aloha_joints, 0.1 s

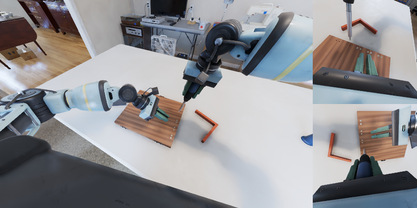R joints 131 21 -93 88 -76 83 -113, 535 -37 954, 0 16 -99, 0 99 16, 32. L joints 96 44 -82 107 104 -42 137, 478 41 829, 0 -79 -61, -100 0 0, 9. Torso joints 357. Base. Head 14 50. Camera 206 20 1253, 62 16 -77, 25 -97 0
[1.682, 0.776, -1.434, 1.874, 1.812, -0.735, 2.384, 0.08, 2.294, 0.367, -1.620, 1.539, -1.326, 1.443, -1.979, 0.29, 0.357, 0.000, 0.000, 0.000, 0.248, 0.874]

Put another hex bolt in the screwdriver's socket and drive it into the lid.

[1.674, 0.744, -1.451, 1.861, 1.775, -0.719, 2.408, 0.09, 2.303, 0.245, -1.678, 1.432, -1.364, 1.512, -1.968, 0.00, 0.357, 0.000, 0.000, 0.000, 0.249, 0.874]
